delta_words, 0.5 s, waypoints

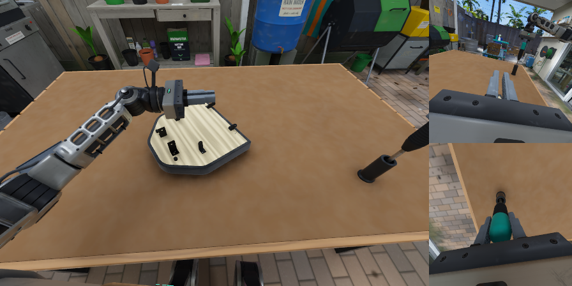R 494 240 264, -1 100 0, -17 0 98, 35. L -11 265 387, 99 0 11, 11 1 -99, 9. Base. Head 4 50. Camera 486, 0 77 64, 100 0 0

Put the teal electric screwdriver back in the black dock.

R left 1 down 53 tipaway 0 close 10 L right 0 open 1 B500500500 E499500
